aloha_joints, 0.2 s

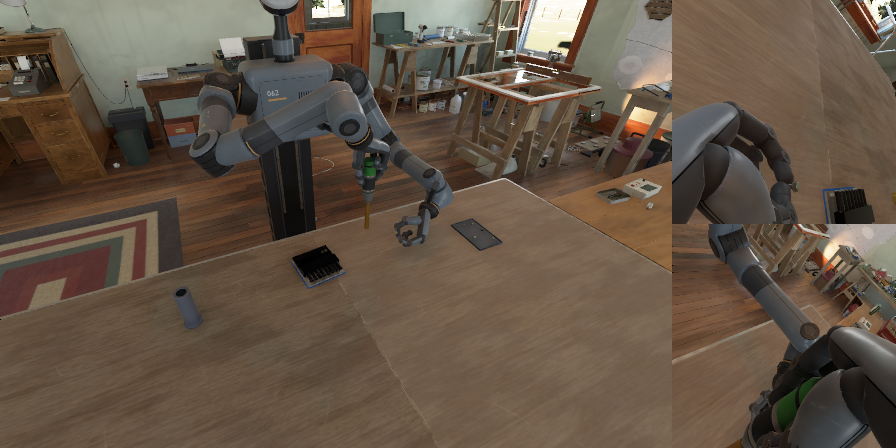R joints 69 29 -42 94 100 -86 -38, 503 81 299, -2 2 -100, -37 93 2, 26, tips 17 18 123, 25 59 125, 6 62 124, -14 42 56. L joints 1 31 -3 98 90 -65 40, 518 176 74, -19 -97 -15, -86 9 50, 0, tips 17 -38 107, 24 -51 109, 6 -44 69, -13 -41 60. Torso joints 647. Base. Camera 1181 -288 722, -74 30 -60, 38 92 -2
[0.013, 0.543, -0.048, 1.715, 1.567, -1.143, 0.704, 0.00, 0.017, -0.038, 0.107, 0.024, -0.051, 0.109, 0.006, -0.044, 0.069, -0.013, -0.041, 0.060, 1.201, 0.508, -0.741, 1.641, 1.744, -1.510, -0.665, 0.27, 0.017, 0.018, 0.123, 0.025, 0.059, 0.125, 0.006, 0.062, 0.124, -0.014, 0.042, 0.056, 0.647, 0.000, 0.000, 0.000]

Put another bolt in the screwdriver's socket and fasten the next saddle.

[-0.006, 0.454, -0.054, 1.706, 1.633, -1.117, 0.708, 0.00, 0.018, -0.040, 0.107, 0.024, -0.047, 0.107, 0.006, -0.044, 0.068, -0.013, -0.040, 0.061, 1.202, 0.509, -0.740, 1.644, 1.744, -1.510, -0.663, 0.11, 0.019, 0.047, 0.115, 0.025, 0.048, 0.121, 0.006, 0.044, 0.115, -0.013, 0.042, 0.056, 0.647, 0.000, 0.000, 0.000]
